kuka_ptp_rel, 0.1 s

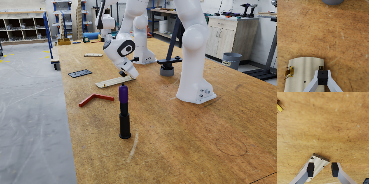R joints -17 8 -36 156 30 24 -91, 270 -674 83, 6 12 -99, -16 98 11, 35. L joints 46 23 2 139 43 46 22, 278 22 37, -57 -13 -81, -21 98 0, 0. Camera 692 1173 509, -33 -84 -44, -93 37 0

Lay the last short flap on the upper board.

R: PTP_REL {A1 -2.84, A2 1.73, A3 0.29, A4 -1.26, A5 0.12, A6 -0.65, A7 -7.11}
L: GRIP(0.2)
